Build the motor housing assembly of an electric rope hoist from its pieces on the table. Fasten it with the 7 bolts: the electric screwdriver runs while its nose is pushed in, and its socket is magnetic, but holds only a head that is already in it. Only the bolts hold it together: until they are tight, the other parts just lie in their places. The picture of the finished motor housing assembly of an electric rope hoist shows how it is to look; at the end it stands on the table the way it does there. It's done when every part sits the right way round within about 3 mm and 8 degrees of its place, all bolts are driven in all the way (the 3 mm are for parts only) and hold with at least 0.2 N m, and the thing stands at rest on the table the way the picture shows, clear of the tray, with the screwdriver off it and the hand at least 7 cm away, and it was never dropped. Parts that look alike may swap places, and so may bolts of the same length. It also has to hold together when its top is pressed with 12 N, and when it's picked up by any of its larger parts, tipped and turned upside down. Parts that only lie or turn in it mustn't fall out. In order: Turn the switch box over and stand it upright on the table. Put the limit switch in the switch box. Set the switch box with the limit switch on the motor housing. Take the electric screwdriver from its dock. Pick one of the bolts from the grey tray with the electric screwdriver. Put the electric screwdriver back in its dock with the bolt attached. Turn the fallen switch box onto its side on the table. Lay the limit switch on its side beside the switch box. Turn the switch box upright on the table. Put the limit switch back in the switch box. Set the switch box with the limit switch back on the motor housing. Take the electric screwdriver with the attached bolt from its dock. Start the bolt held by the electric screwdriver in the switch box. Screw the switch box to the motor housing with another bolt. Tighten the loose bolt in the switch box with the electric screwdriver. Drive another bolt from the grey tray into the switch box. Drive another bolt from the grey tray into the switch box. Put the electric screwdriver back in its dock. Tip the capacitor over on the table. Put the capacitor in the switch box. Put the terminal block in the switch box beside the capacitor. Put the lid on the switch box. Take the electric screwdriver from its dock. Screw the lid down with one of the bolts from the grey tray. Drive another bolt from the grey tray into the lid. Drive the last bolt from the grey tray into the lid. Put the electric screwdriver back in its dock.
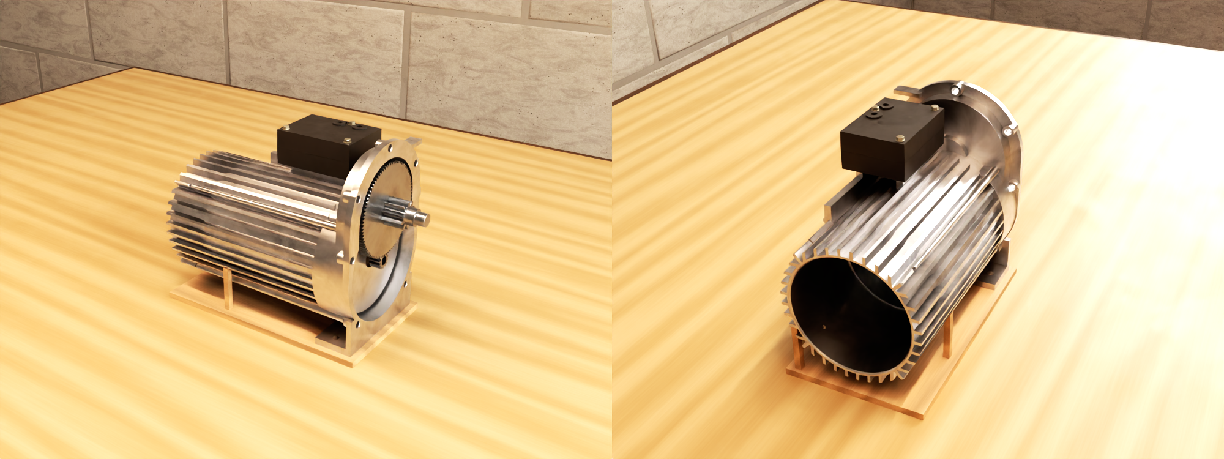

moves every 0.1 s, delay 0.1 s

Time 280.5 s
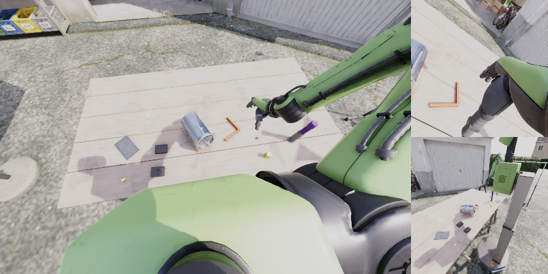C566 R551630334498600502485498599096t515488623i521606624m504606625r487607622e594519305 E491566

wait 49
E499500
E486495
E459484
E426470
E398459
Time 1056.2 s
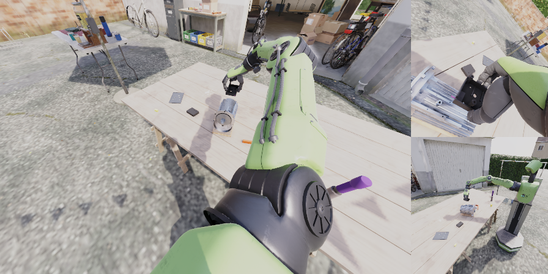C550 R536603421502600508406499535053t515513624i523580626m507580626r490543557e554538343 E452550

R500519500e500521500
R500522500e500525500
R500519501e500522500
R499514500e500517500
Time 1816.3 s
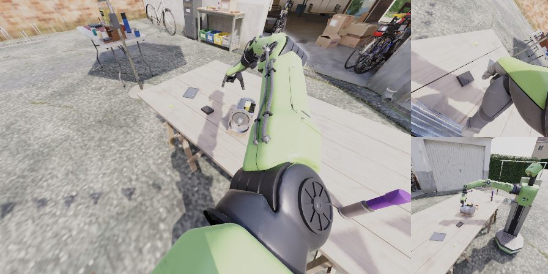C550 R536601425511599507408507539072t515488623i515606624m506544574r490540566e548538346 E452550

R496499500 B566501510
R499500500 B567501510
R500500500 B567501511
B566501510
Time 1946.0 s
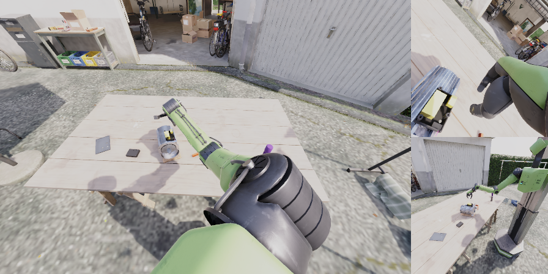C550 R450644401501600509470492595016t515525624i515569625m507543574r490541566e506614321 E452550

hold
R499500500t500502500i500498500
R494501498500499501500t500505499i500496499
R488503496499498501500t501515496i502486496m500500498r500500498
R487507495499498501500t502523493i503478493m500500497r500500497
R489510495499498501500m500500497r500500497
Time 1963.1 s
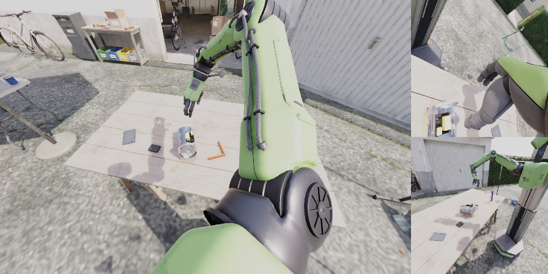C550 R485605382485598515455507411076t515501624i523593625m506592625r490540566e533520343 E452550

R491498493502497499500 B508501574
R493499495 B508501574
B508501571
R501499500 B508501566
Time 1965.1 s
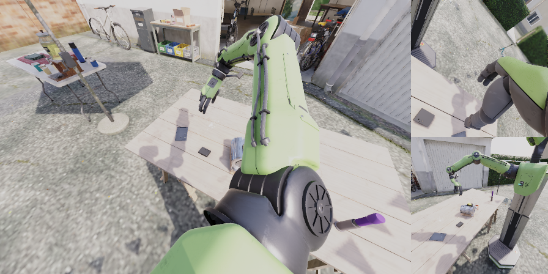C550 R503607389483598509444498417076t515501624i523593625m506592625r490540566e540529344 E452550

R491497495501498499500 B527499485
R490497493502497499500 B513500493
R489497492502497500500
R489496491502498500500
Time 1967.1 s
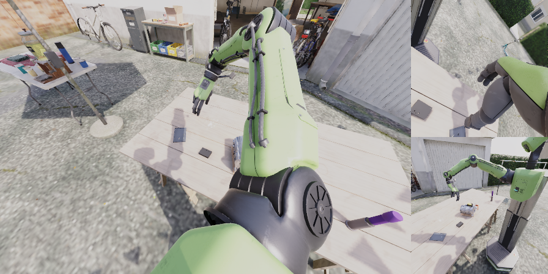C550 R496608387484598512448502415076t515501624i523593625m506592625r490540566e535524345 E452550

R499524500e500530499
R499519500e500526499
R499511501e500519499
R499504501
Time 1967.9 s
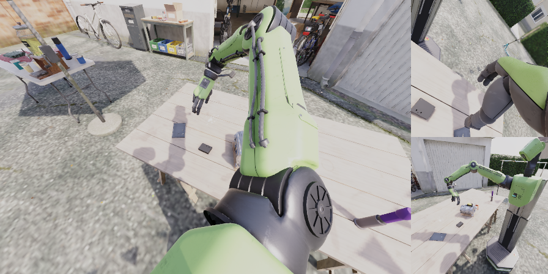C550 R495606387484598511448501414076t515501624i523593625m506592625r490540566e535525345 E452550

hold
R500503500
R500508499e500509500
R500516500e500517500
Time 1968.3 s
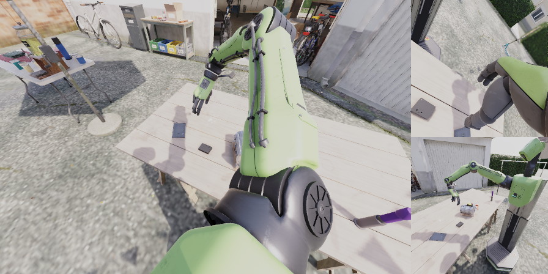C550 R496607387484598511448501414076t515501624i523593625m506592625r490540566e535525345 E452550

R499522501e500524500
R499527501e499527500
R499529500e500530500
R499529500e500532500
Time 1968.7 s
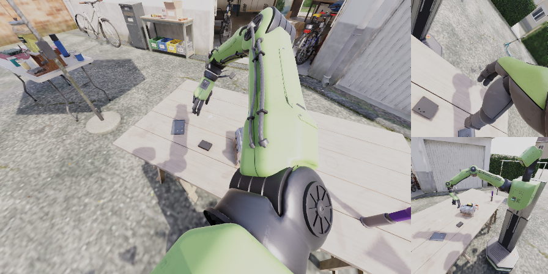C550 R496608387484598512448502415076t515501624i523593625m506592625r490540566e535524345 E452550

R499526500e500532499
R499522501e500529499
R499515501e500523499
R499507501
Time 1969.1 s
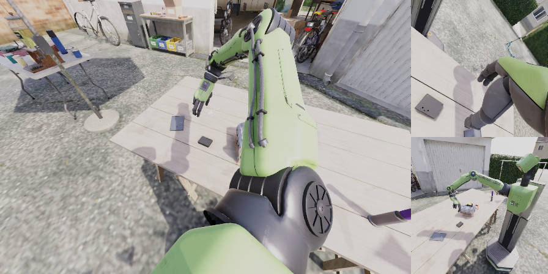C550 R496609387484598512448502415076t515501624i523593625m506592625r490540566e535525345 E452550

R499501500
hold
hold
hold
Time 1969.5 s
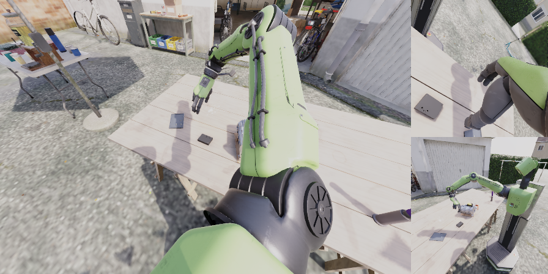C550 R495605387483598511448501414076t515501624i523593625m506592625r490540566e535525345 E452550

hold
R500502500
R500507500
R500515499
R500522500e500520500
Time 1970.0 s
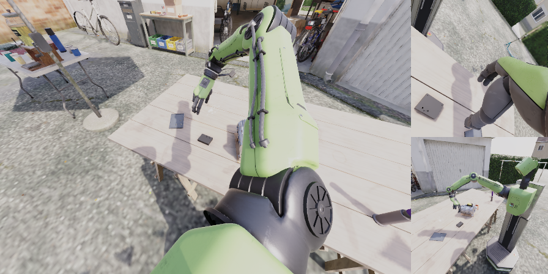C550 R495605387483598511448501414076t515501624i523593625m506592625r490540566e535525345 E452550

R500526501e500525500
R500529500e500529500
R499529500e500531500
R499527500e500531499
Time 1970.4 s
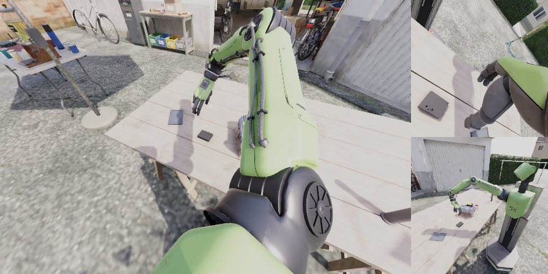C550 R496608387484598512448501415076t515501624i523593625m506592625r490540566e535525345 E452550

R499523501e500529499
R499517501e500524499
R499508501e500515499
hold
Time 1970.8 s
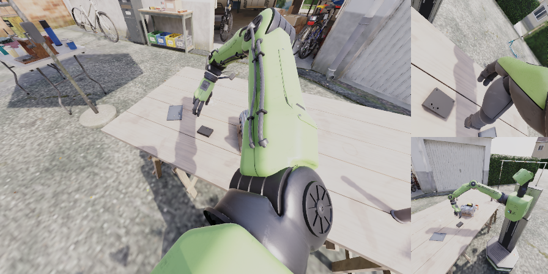C550 R496608387484598512448502415076t515501624i523593625m506592625r490540566e535525345 E452550

hold
hold
hold
hold
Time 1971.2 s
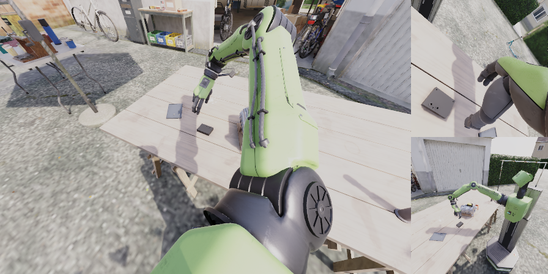C550 R495606387483598511448501414076t515501624i523593625m506592625r490540566e535525345 E452550

R500502500
R500505499
R500512499e500512500
R500520500e500522500
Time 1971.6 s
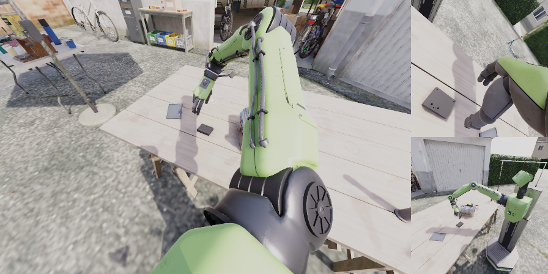C550 R496607387484598511448501414076t515501624i523593625m506592625r490540566e535525345 E452550

R499526501e500528500
R499528501e499530500
R499529500e500533499
R499528500e500534499
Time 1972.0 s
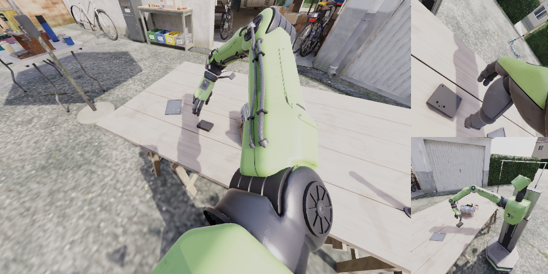C550 R496608386484598512448502415076t515501624i523593625m506592625r490540566e535526345 E452550

R499524501e500532499
R499518501e500528499
R499511501e500521499
hold
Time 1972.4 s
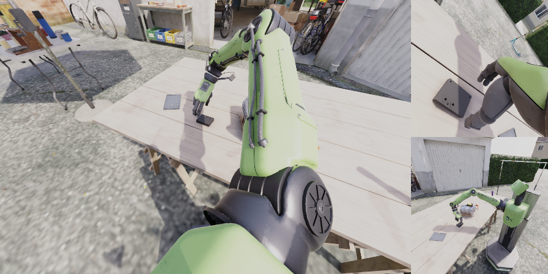C550 R496609386484598512448502415076t515501624i523593625m506592625r490540566e535526345 E452550

hold
hold
hold
hold
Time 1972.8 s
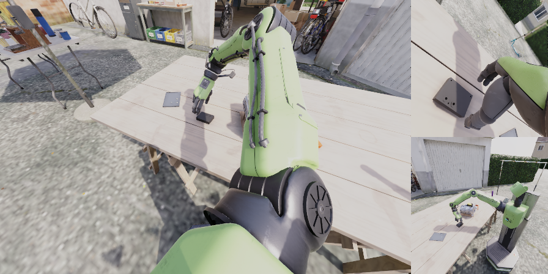C550 R496606387484598511448501414076t515501624i523593625m506592625r490540566e535525345 E452550

hold
hold
hold
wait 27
R499501500
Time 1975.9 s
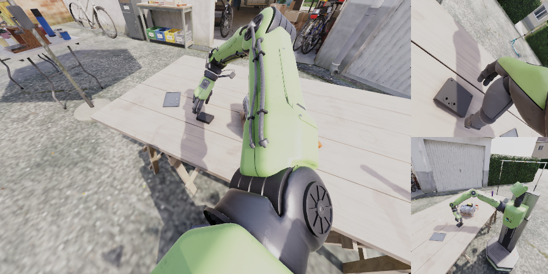C550 R496607387484598511448501414076t515501624i523593625m506592625r490540566e535525345 E452550

R499505500
R500509500e500509500
R500510500
R500506500
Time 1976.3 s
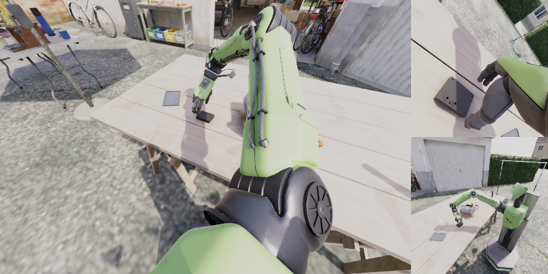C550 R495606387483598511448501414076t515501624i523593625m506592625r490540566e535525345 E452550

hold
hold
hold
hold
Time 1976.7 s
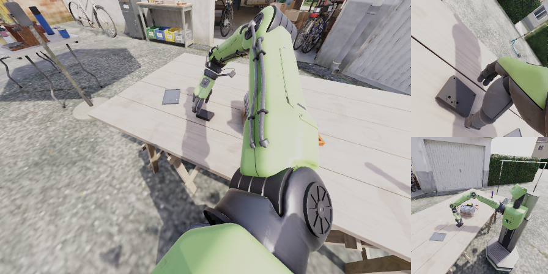C550 R495605387483598511448501414076t515501624i523593625m506592625r490540566e535525345 E452550

hold
hold
R504500497498499501500
R511501494496499502500
R513502494495499502500
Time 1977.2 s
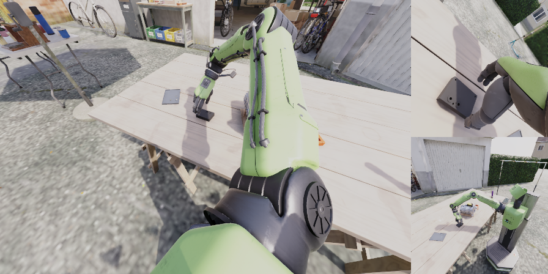C550 R497606386482598509449499414076t515501624i523593625m506592625r490540566e536525345 E452550

R512503494496499501500
R508505495497499501500
R504506497
R502504498
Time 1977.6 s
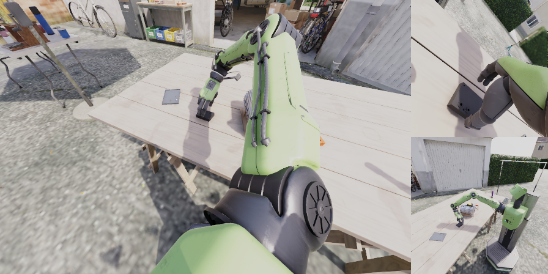C550 R501608383480598503450493414076t515501624i523593625m506592625r490540566e539528345 E452550

R501502499
hold
hold
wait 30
R499504500501500499500
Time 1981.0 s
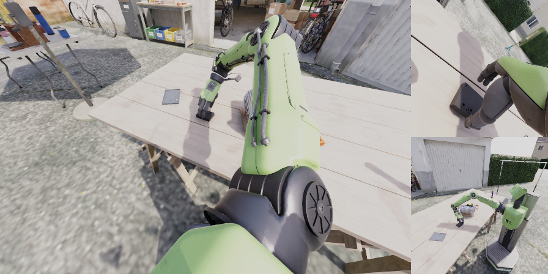C550 R502608383480598503450492414076t515501624i523593625m506592625r490540566e539528345 E452550

R499509500502500499500
R499512499502500499500
R500512499502501499500
R501510500
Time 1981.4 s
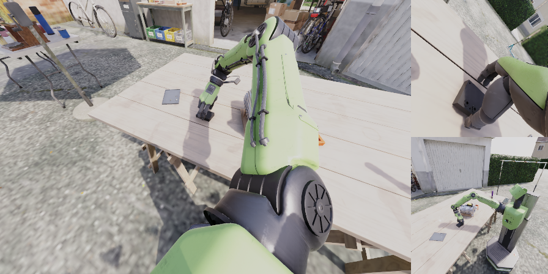C550 R501613383481598505450495414076t515501624i523593625m506592625r490540566e539529346 E452550

R501508500502500500500
hold
hold
R500500499
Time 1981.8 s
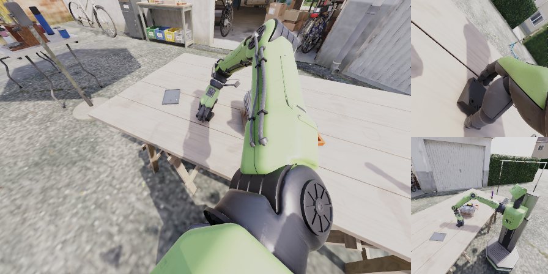C550 R502615383481598507450496414076t515501624i523593625m506592625r490540566e539530346 E452550

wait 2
Rt500505500i500494500m500495500
hold
Rt500505500i500494500m500495500
Rt500505500i500496500m500495500
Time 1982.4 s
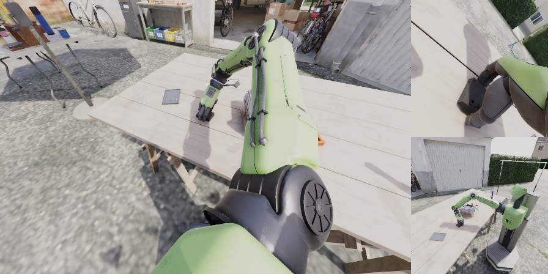C550 R502615383481598507450496414067t515505624i523587625m506588625r490540566e539530346 E452550

Rt500501500i500499500m500499500
Rt500505500i500497500m500497500r500500499
Rt500508500i500495500m500496500r500500497
Rt500508500i500495500
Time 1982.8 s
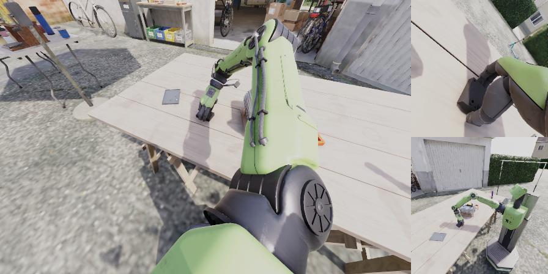C550 R502615383481598507450496414059t515510624i523583625m506584625r490540565e539530346 E452550

Rt500499500i500501500m500501500r500500501
Rt500497500m500501500
Rt500497500i500502500m500501500
Rr500500501
hold
Rt500503500i500497500m500498500
Rt500505500i500495500m500495500
Ri500495500m500495500
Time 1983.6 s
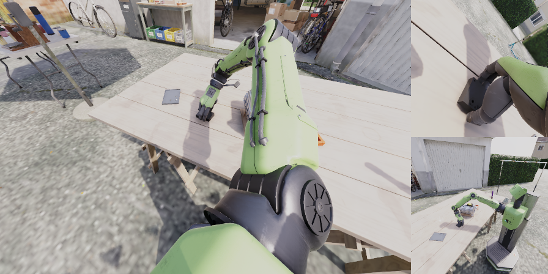C550 R502615383481598507450496414058t515510625i523583625m506583625r490540566e539530346 E452550

Rt500500499i501500500m500499500
Rt500505500i500499500m500499500r500500499
Rt500509499i500497500m500497499r500500497
hold
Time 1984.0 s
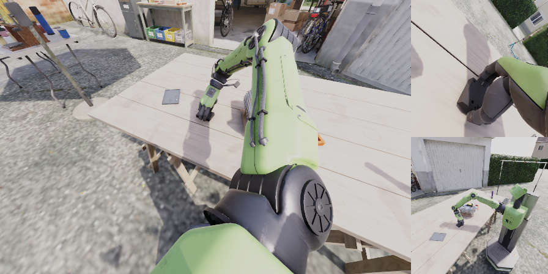C550 R502615383481598507450496414054t515511624i524581625m506581625r490540566e539530346 E452550

Rt500508499i499495500m500495499r500500497
Rr500500497
Rr500500497
Rt501508500r500500497
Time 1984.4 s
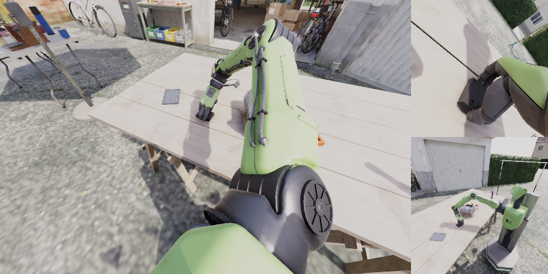C550 R502615383481598507450496414053t515513624i523580625m506580625r490540562e539530346 E452550

Rr500501497
hold
R500499500r500501498
R499496500500500500500r500501499
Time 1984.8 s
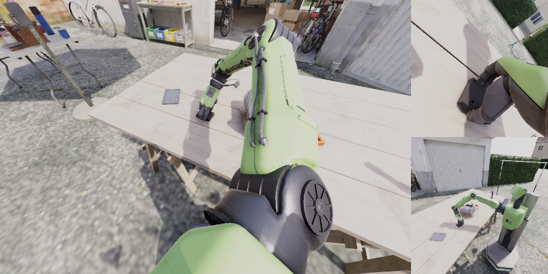C550 R502615383481598507450496414053t515512624i523580625m506580625r490541558e539530346 E452550

R499492500499500500500t500509499
R500487500498500500500r500501499
R501482500497500501500
R501476501497499501500
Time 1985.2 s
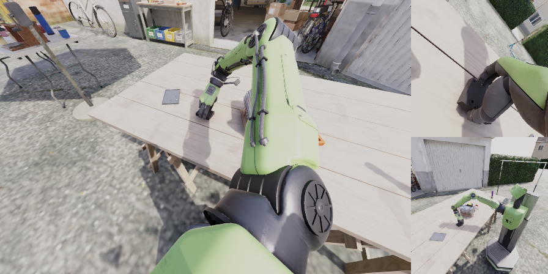C550 R501612383481598505450495414053t515513624i523580625m506580625r490542557e539529346 E452550

R501478501497499501500
R500488500
hold
hold
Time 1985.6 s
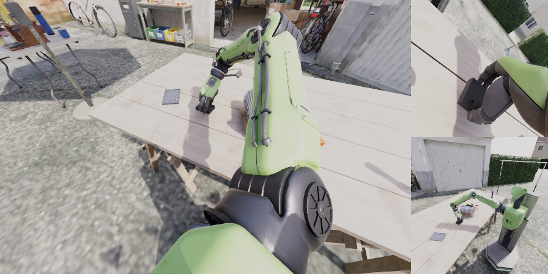C550 R502604384480598501451491414053t515513624i523580625m506580625r490543556e539527345 E452550

hold
hold
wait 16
Ri500496499
hold
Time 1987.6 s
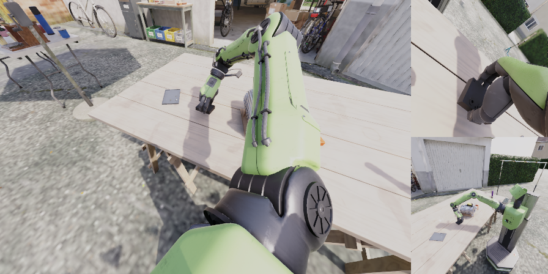C550 R502604383480598501451491414053t515513624i523580625m506580625r490543556e539527345 E452550

hold
Ri500496500
hold
hold
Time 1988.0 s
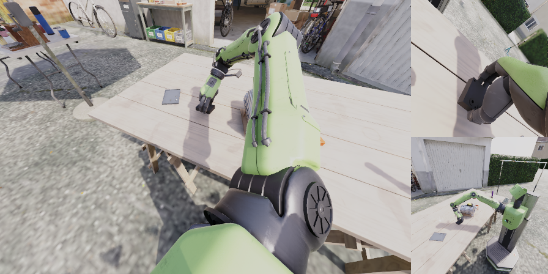C550 R502604383480598501451491414053t515513624i524580625m506580625r490543556e539527345 E452550

hold
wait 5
R500498500
R500492500e500491500
R500484500e500482500
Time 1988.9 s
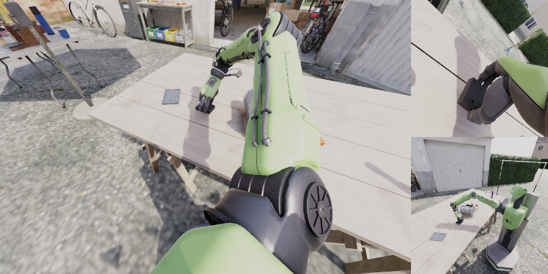C550 R502604383480598501451491414053t515513624i524580625m506580625r490543556e539527345 E452550

R500478499e500476500
R500475499e500473500
R500473500e500471500
R500475500e500472500
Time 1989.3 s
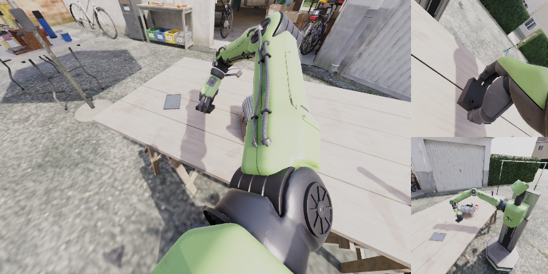C550 R502603383480598501451491414053t515513624i524580625m506580625r490543556e539528345 E452550

R500479499e500475501
R500487499t501508500e500482501
hold
hold
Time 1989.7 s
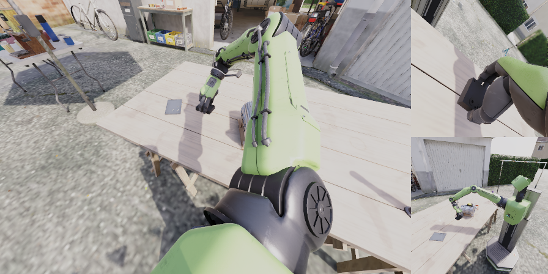C550 R502605383480598501451491414053t515512625i524580625m506580625r490543556e539528345 E452550

Rt500509499
hold
hold
hold
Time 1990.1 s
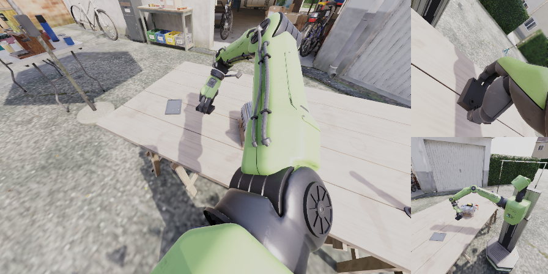C550 R502605383480598501451491414053t515513625i524580625m506580625r490543556e539527345 E452550

R500498500
R500492500e500492500
R499484500e500483500
R499477499e500476500
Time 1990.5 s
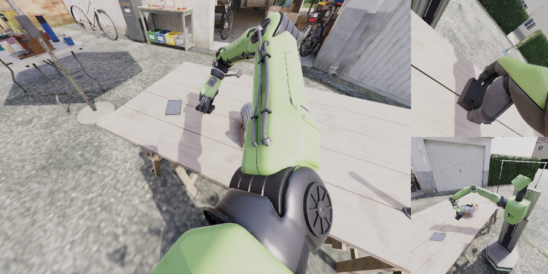C550 R502604383480598501451491414053t515513624i524580625m506580625r490543556e539528345 E452550

R500473499e500472500
R500473500e500470500
R500475500e500471501
R500480500e500475501
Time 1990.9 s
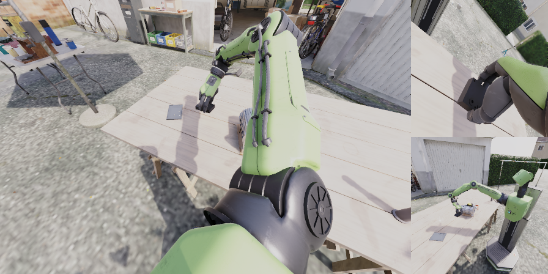C550 R501603383480598501451490414053t515513624i524580625m506580625r490543556e539528345 E452550

R500487499e500481501
R501495499
hold
hold
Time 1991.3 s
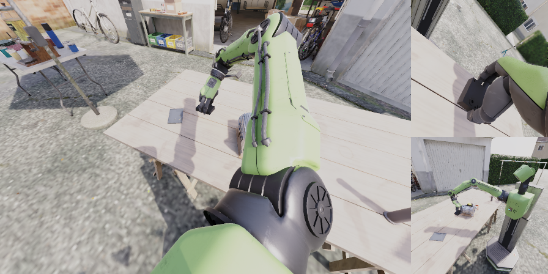C550 R502605383480598501451491414053t515513624i524580625m506580625r490543556e539527345 E452550

hold
R499499500
hold
R500497500
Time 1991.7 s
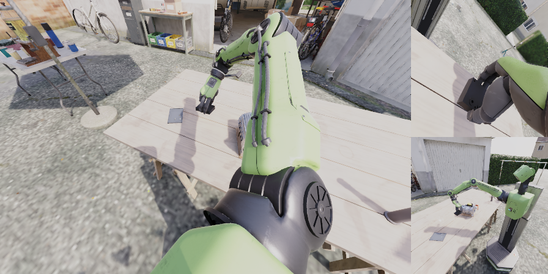C550 R502604383480598501451491414053t515513624i524580625m506580625r490543556e539527345 E452550

R500490500e500489500
R500481500e500480500
R499475499e500474500
R500473499e500472500
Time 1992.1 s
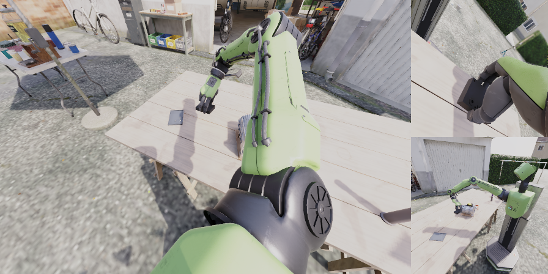C550 R502604383480598501451491414053t515513624i524580625m506580625r490543556e539528345 E452550

R500473500e500471500
R500477500e500473500
R500482499e500477501
R500489499
